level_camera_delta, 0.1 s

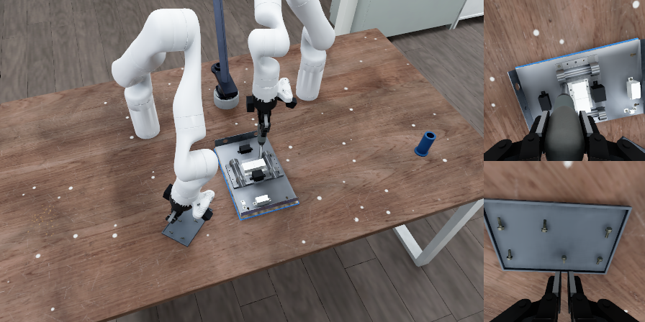R -186 1046 623, -28 95 13, -43 0 -90, 7. L 78 910 861, 0 100 -1, 9 -1 -100, 34. Camera 1096, 1 78 62, 100 -1 0

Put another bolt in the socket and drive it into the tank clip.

R500500500500500500502 L499501502500500500466
